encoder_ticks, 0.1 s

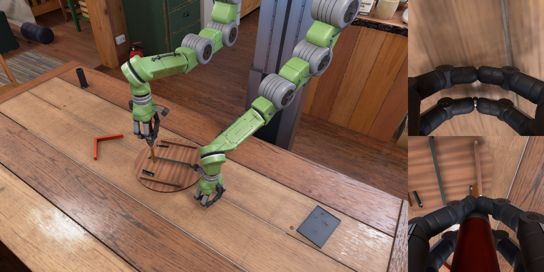R joints 1 9 68 30 51 -134 35, 585 -201 1015, 1 2 -100, 97 24 1, 0, tips 20 -5 145, 18 6 145, -18 8 145, -18 -11 146. L joints -18 21 32 18 26 -83 27, 550 33 769, 0 -4 -100, -97 26 -1, 0, tips 19 7 130, 18 -6 130, -18 -8 131, -18 8 131. Torso joints 802. Base. Camera 1109 389 1710, -61 -41 -68, -56 83 0
2056,2149,2817,2386,2627,520,2449,0,20,-5,145,18,6,145,-18,8,145,-18,-11,146,1838,2284,2409,2257,2339,1107,2352,0,19,7,130,18,-6,130,-18,-8,131,-18,8,131,802,0,0,2048

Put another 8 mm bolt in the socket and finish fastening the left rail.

2056,2147,2820,2386,2628,518,2451,0,18,3,141,18,-7,139,-18,-5,139,-18,3,139,1887,2170,2509,2301,2441,1088,2327,0,19,6,129,18,-4,128,-18,-3,129,-18,3,128,802,0,0,2048
